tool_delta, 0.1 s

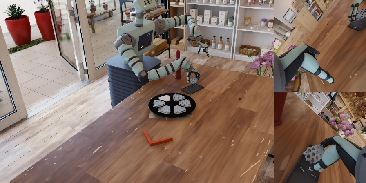R 345 947 1853, 2 100 1, 84 -3 54, 70, tips 13 -2 104, 18 81 105, 3 81 106. L 473 859 2118, 0 100 0, -69 0 73, 60, tips 12 11 103, 13 -87 105, 5 -36 62. Base. Camera 1007, -3 48 88, 100 7 0

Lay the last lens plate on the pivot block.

R492449497501501489485t500504500i499496500m500499500 L500500500500500500501t500500500i499497499m500500500 B500500500
